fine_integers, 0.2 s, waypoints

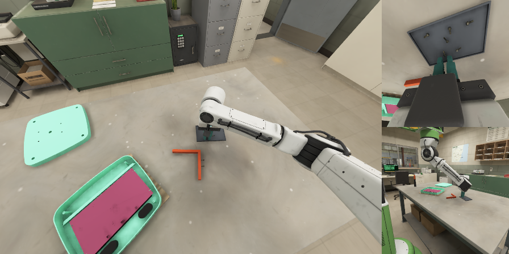R 781 -13 788, -11 5 -99, -40 -91 0, 11. Base. Head -20 56. Camera 509 171 1344, 52 -19 -83, -34 -94 0
78120,-1278,78798,-30451,6416,1778,1106,0,0,0,-3465,9788

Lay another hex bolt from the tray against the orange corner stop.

78182,-1271,78658,-30370,6540,2081,1106,-1,0,0,-3459,9788
